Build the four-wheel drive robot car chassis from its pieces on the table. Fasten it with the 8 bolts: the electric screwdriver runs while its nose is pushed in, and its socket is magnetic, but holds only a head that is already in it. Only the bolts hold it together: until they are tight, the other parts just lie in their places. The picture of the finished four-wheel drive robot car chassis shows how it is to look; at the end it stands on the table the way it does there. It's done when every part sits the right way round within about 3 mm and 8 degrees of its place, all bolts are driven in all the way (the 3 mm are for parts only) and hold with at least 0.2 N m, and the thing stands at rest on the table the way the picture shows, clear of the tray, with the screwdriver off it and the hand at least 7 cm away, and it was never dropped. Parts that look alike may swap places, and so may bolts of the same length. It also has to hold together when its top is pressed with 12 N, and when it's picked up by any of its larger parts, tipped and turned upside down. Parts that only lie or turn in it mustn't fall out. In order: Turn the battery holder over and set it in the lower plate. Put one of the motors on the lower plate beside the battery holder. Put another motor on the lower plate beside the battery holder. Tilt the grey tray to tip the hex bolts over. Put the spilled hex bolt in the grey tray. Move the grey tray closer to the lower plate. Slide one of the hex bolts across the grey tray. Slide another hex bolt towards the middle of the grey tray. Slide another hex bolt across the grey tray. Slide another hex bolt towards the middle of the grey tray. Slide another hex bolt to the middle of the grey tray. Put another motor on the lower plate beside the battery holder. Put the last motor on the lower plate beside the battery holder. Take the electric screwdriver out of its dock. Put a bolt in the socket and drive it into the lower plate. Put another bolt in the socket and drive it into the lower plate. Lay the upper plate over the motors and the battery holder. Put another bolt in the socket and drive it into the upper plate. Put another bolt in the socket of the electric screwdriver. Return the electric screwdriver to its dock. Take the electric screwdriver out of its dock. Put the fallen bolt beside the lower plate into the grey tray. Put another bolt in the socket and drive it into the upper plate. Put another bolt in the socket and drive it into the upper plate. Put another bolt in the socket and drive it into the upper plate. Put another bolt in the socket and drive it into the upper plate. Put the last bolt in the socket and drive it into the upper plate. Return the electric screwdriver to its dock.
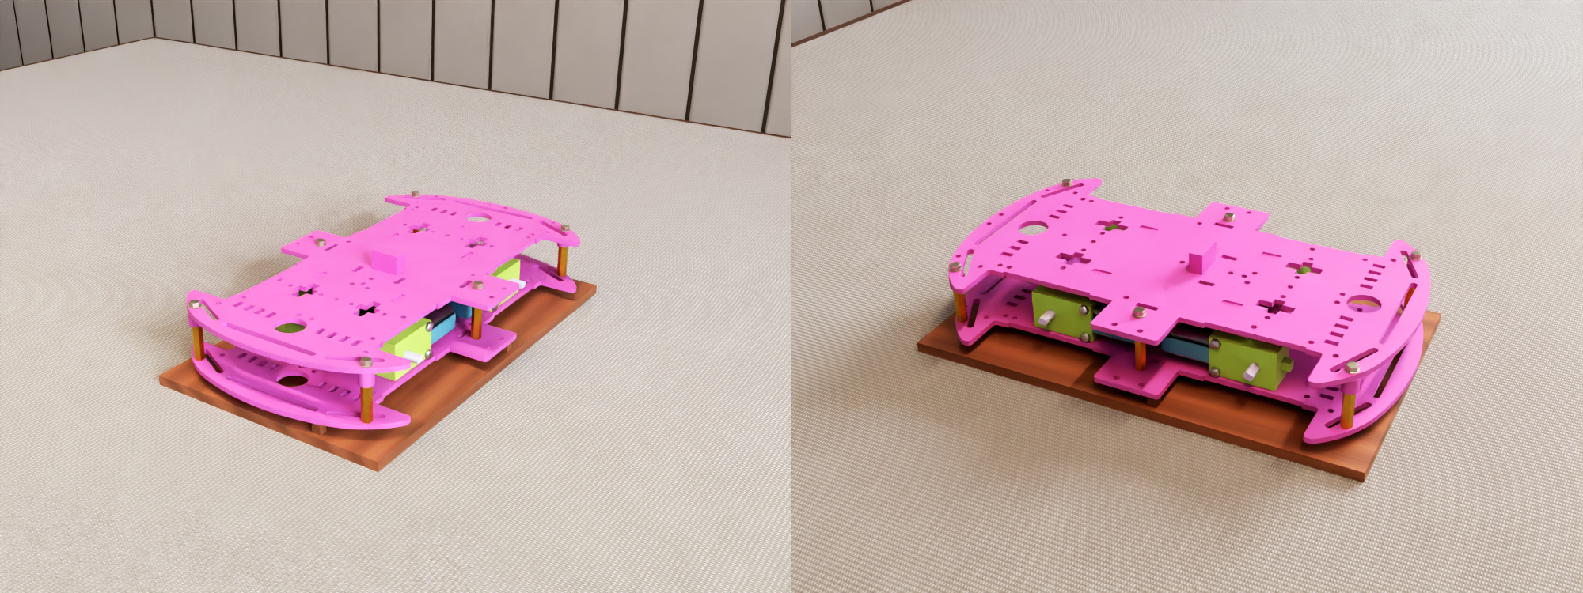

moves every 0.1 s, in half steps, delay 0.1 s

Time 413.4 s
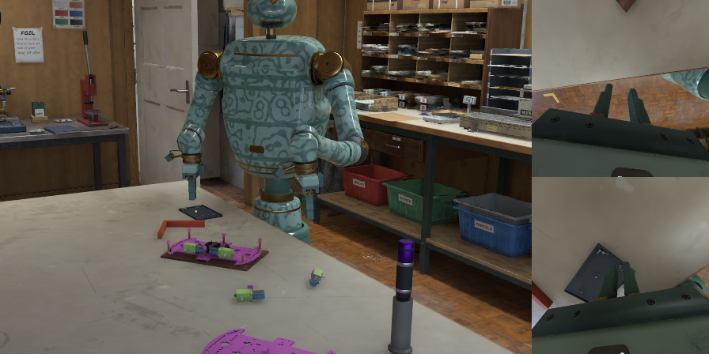C513 R438648799501600500507500600012e429609869 L534632693508600501488500599028e571595748

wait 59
R500504500
R500516500
R500524500
R500524500
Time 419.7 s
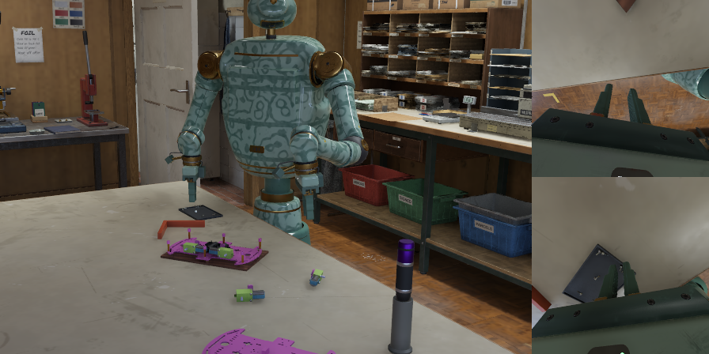C513 R438651799501600500507500600012e429609870 L534632693508600501488500599028e571595748

R500518502
R500512502
R500508500
R500504500
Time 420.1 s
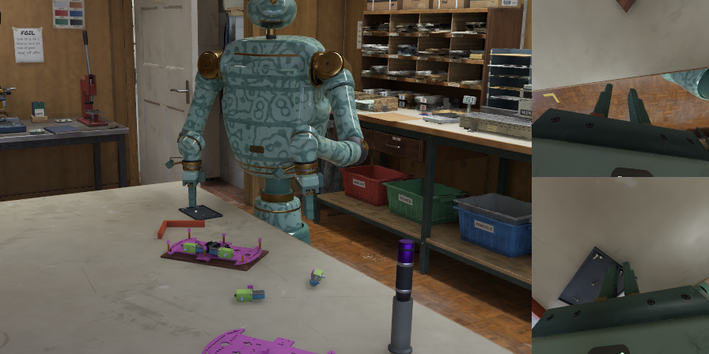C513 R438654799501600500507500600012e429609870 L534632693508600501488500599028e571595748

hold
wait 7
R502500500500500500497
hold
R500500500500500500497
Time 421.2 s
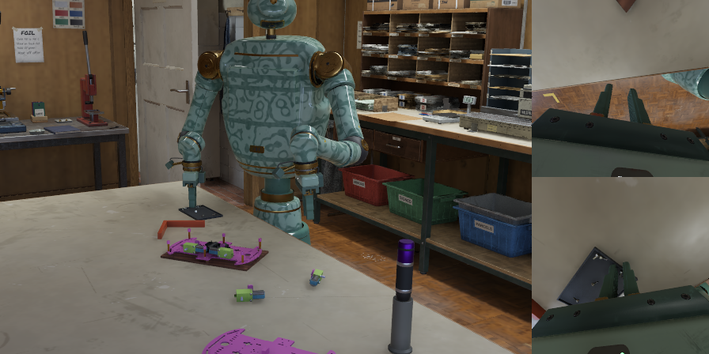C513 R439654799501600500507500600007e429609870 L534632693508600501488500599028e571595748

hold
hold
R498500488
R498500474
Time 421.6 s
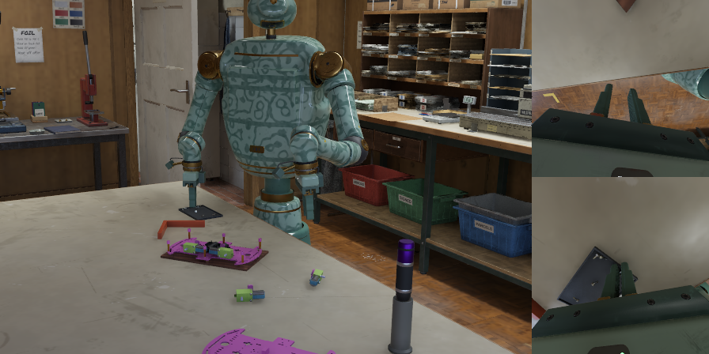C513 R439654798501600500507500600006e429609869 L534632693508600501488500599028e571595748

R497500470500500500508
R498500472
R500500484
hold
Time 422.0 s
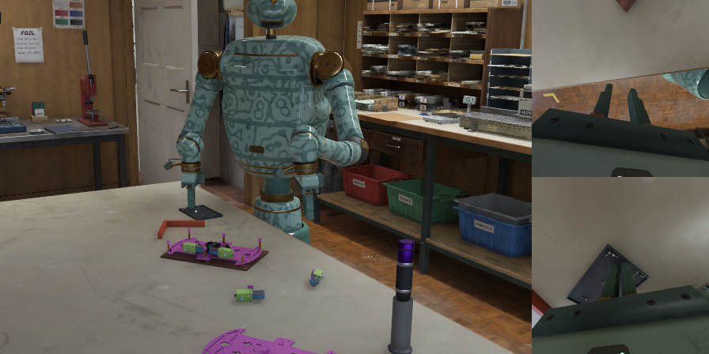C513 R438654792501600501507499600007e430609864 L534632693508600501488500599028e571595748

hold
hold
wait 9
R500500500500500500514
R500500500500500500507
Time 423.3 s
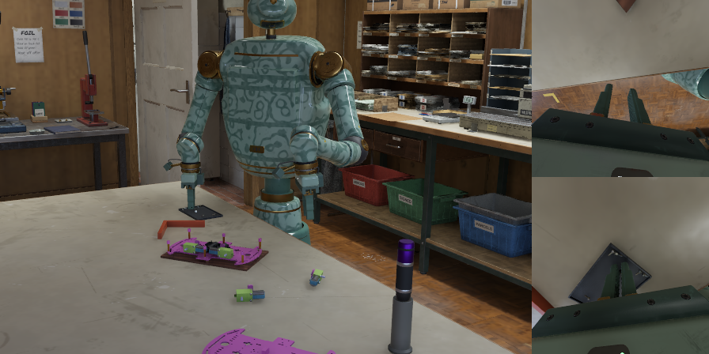C513 R438654792501600500507500600021e430609864 L534632693508600501488500599028e571595748

hold
hold
R500494500
R500486500
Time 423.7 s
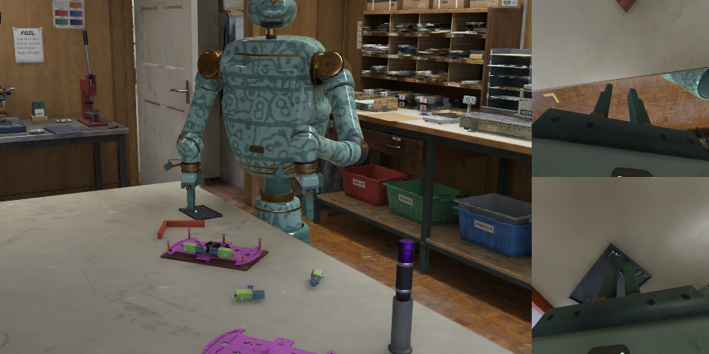C513 R438653792501600500507500600014e430609864 L534632693508600501488500599028e571595748

R502480500
R502480500e508502499
R500486502
hold
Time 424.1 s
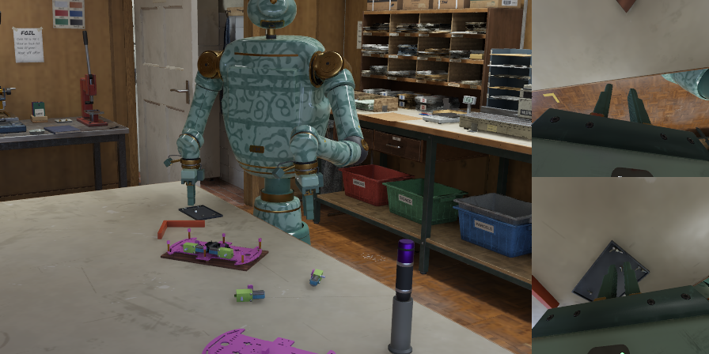C513 R438650792501600500507500600014e431610863 L534632693508600501488500599028e571594748

R500498500
hold
hold
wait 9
R498498502500488500500
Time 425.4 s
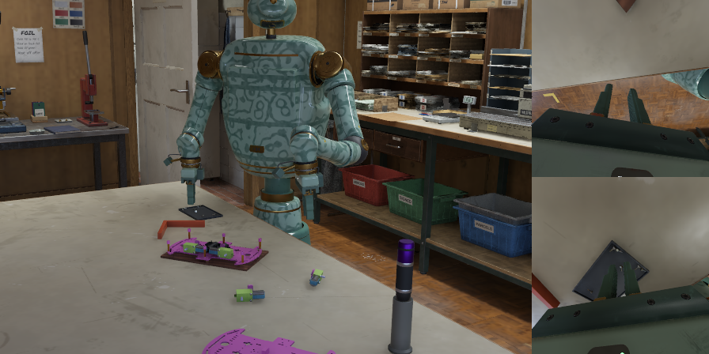C513 R438650792501600500507500600014e431610863 L534632693508600501488500599028e571594748

R493496505500470500500
R489494506500456500500
R487492506500450500503
R486492504500448500500e474490504
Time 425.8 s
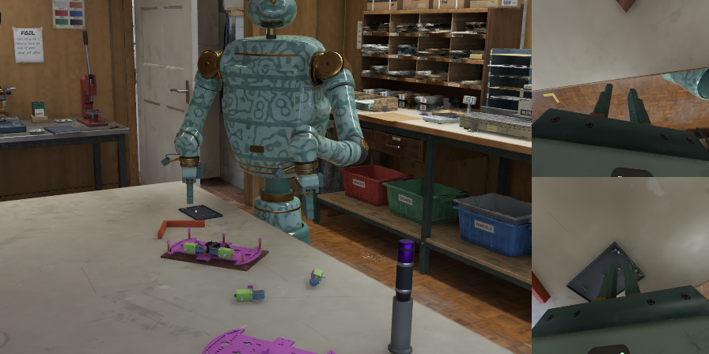C513 R436649793500600500477500597017e425607864 L534632693508600501488500599028e571594748

R486494504500448500496
R490494503500456500500
R490494503500466500500
R494496503500478498500
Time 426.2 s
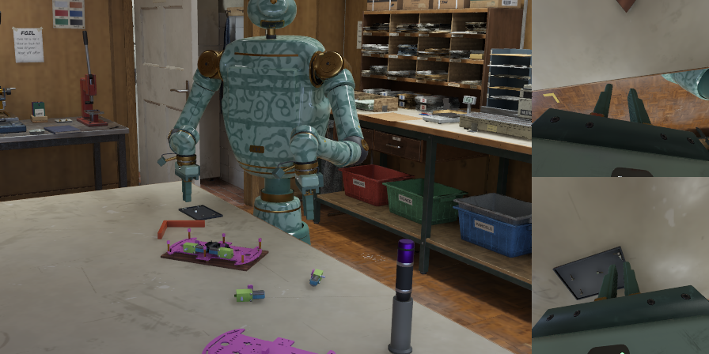C513 R434647793500600501448500585013e420605864 L534632693508600501488500599028e571595748

hold
R500498500
hold
hold
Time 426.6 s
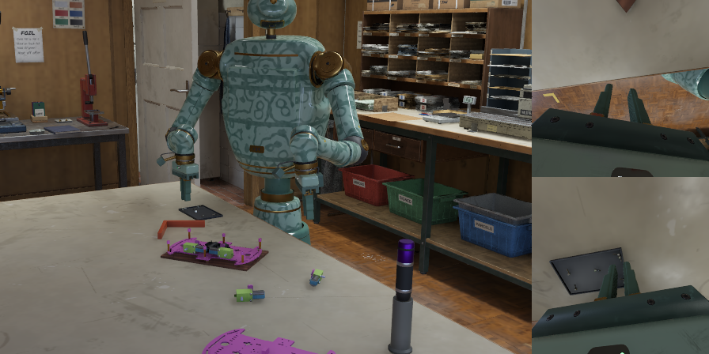C513 R434647794501600501442500582013e419605864 L534632693508600501488500599028e571595748

R500500500
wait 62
R500502500
R500512500
R502522502
R502526502
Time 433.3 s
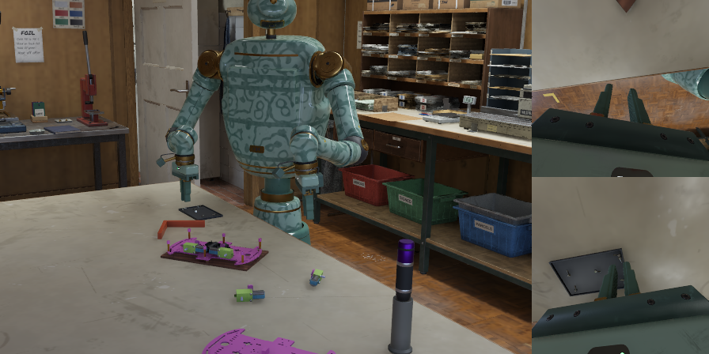C513 R433649793501600501442500582013e420605864 L534632693508600501488500599028e571595748

R500524500
R498516500
R498510502
R500504502
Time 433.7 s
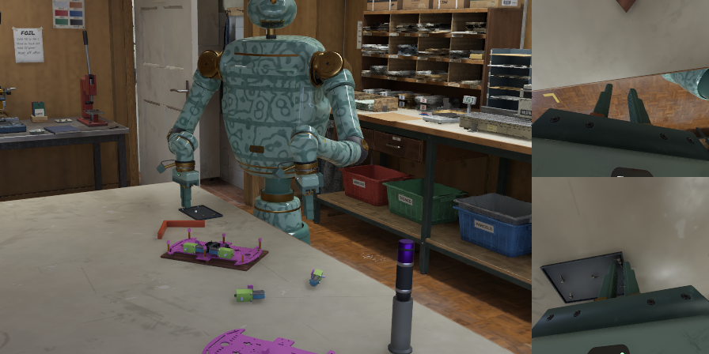C513 R433654794501600501442500582013e421605865 L534632693508600501488500599028e571595748

R500502500
hold
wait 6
R500500500
R500500500500500500497
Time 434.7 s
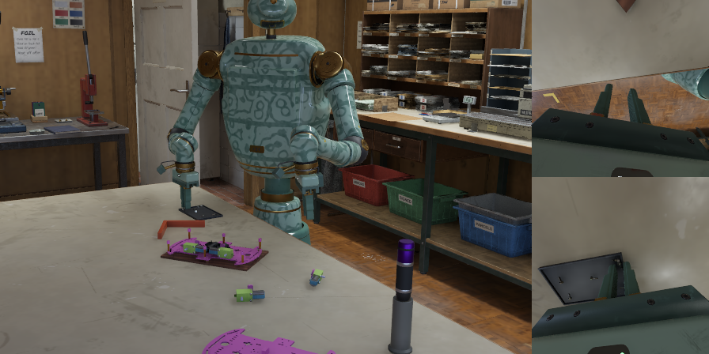C513 R433654794501600501442500582013e421605865 L534632693508600501488500599028e571595748

hold
R500500500498500500497
hold
hold
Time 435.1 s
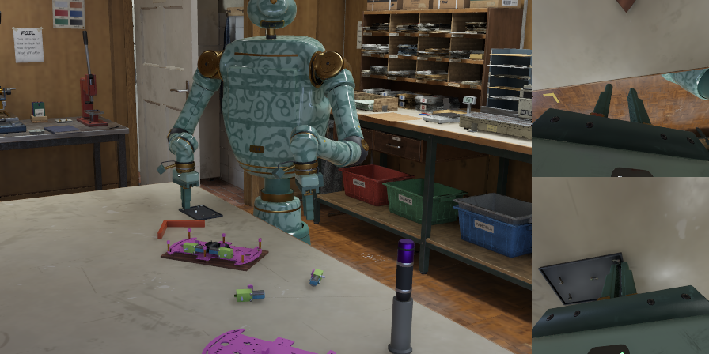C513 R433654794501600500442500582007e421605866 L534632693508600501488500599028e571595748

hold
R502500498500504500500
R510498484500514500500e520510483
R518498471500518500500
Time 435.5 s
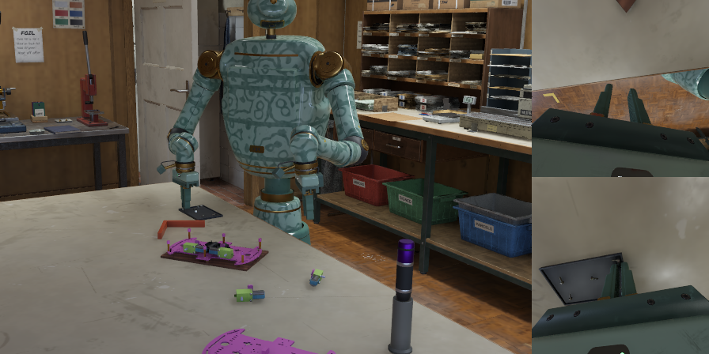C513 R434654793501600500445500583007e422606864 L534632693508600501488500599028e571595748

R521500464500512500500
R521500464
R519500467500502500500
R517500467
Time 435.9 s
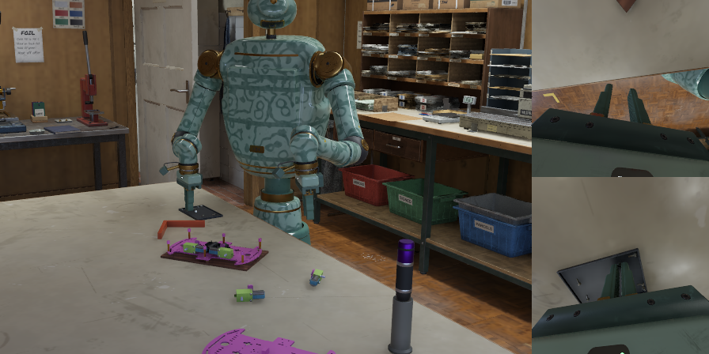C513 R439654784501600500451500587007e426608856 L534632693508600501488500599028e571595748

R519498467
R519498467
R518498469
R514500476
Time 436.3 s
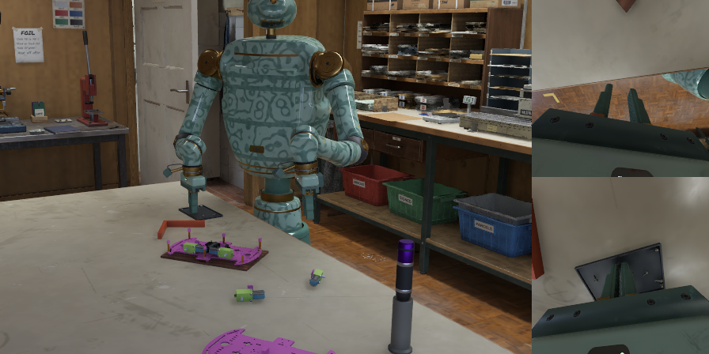C513 R443654777501600500452500588007e429608848 L534632693508600501488500599028e571595748

hold
R502500498
hold
hold
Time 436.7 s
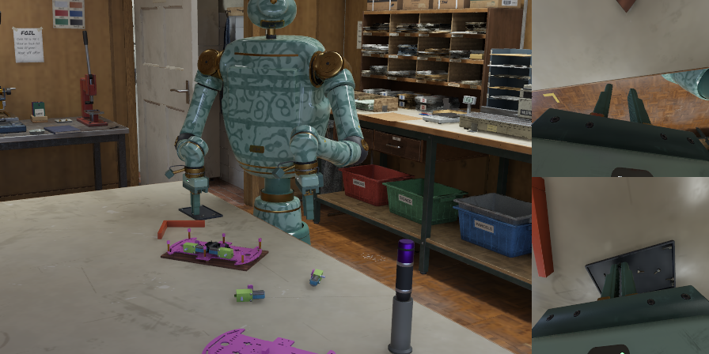C513 R443654775501600500452500587007e430608847 L534632693508600501488500599028e571595748

hold
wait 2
R500498502500500500507
R500498500
hold
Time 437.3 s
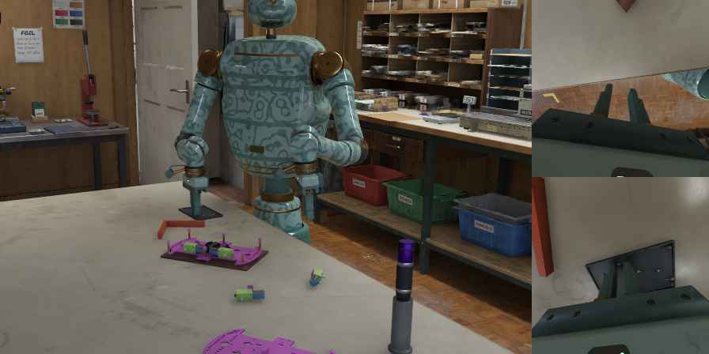C513 R443654775501600500452500587014e430608847 L534632693508600501488500599028e571595748

R500490500
R500480500
R500480500
R502482500e508502497
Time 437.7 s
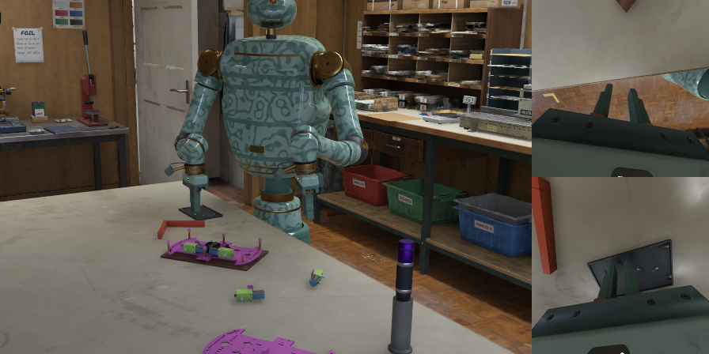C513 R443651775501600500451500587014e430608846 L534632693508600501488500599028e571595748

hold
R500496502
hold
hold
hold
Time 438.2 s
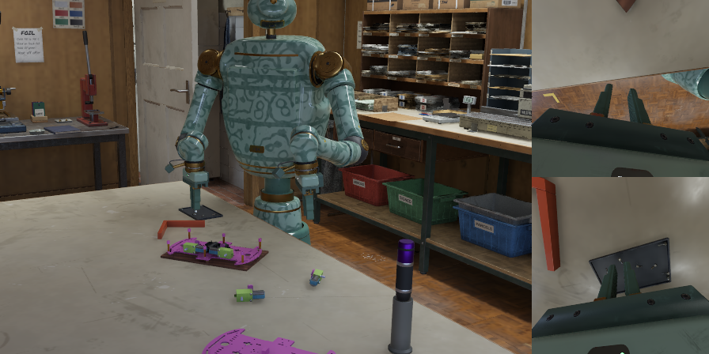C513 R444650775501600500452500587014e431609846 L534632693508600501488500599028e571595748

hold
R500500500
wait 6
R500500502500502500500
R495498509500522500500
R488496516500544500500
R483496521500554500500
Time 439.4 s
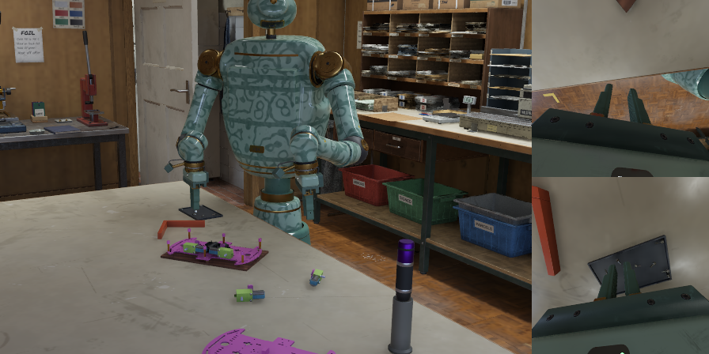C513 R442649777501600500467500594014e432609848 L534632693508600501488500599028e571595748

R481496523500560500500
R481496523500562500500e526510522
R481496523502562500500
R481496523502560502500
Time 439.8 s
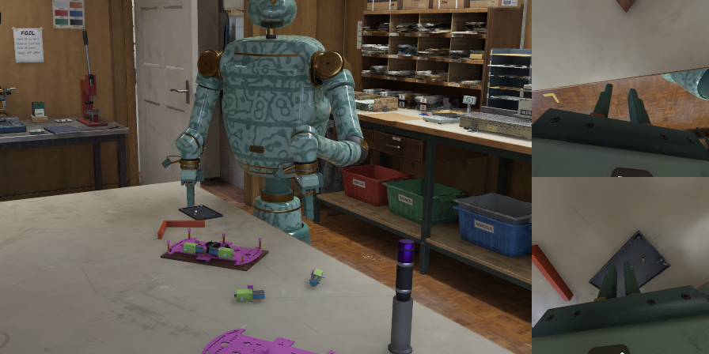C513 R437648783501600500520500598014e437611853 L534632693508600501488500599028e571595748

R483498523500560502500
R481496523500562500500
R481496523500562500500
R483496523500562500500e540506510
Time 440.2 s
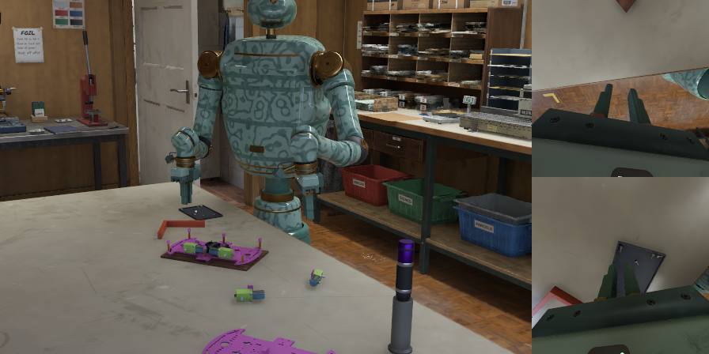C513 R434648788501600499558500582014e442613857 L534632693508600501488500599028e571595748

R483498523502560500500
R485498519502552502500
R488498512500538502500
R493498507500522500500
